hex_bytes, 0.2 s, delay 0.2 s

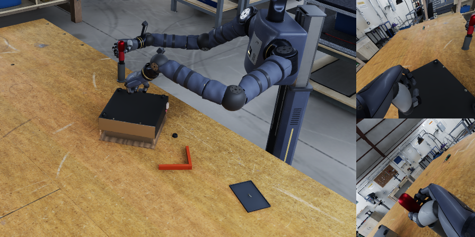R -224 980 2083, -11 6 -99, -99 -6 10, 22, tips 16 27 124, 21 66 125, 4 63 125, -12 63 122, -28 63 109. L -109 953 1633, 6 96 27, 98 0 -20, 2, tips 17 -35 106, 18 -60 108, 6 -43 74, -10 -40 66, -21 -39 60. Base. Camera 1152, 4 55 84, 100 -6 0

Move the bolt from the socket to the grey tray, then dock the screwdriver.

7C87FE800800800800EBF800800800800800800800800800800800800800800800800800800800800800FA8800800800800800800800800800800800800800800800800800800
